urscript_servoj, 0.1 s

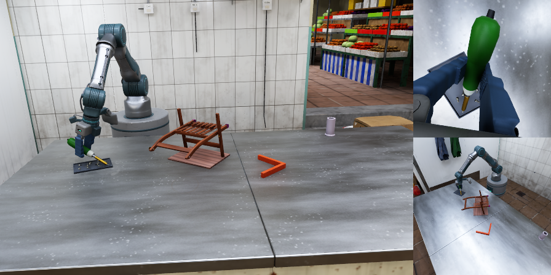R joints 6 41 91 -23 56 -58, 599 -140 44, -13 -31 -94, -92 40 0, 25. Torso joints 55. Base. Camera 1924 324 534, -95 3 -32, 5 100 -3
servoj([0.1030, 0.7159, 1.5879, -0.4015, 0.9776, -1.0154])
rq_move(183)
set_torso([0.055])
set_base([0.000, 0.000, 0.0000])

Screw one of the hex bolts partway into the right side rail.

servoj([0.0893, 0.7238, 1.5743, -0.4018, 0.9960, -0.9880])
rq_move(255)
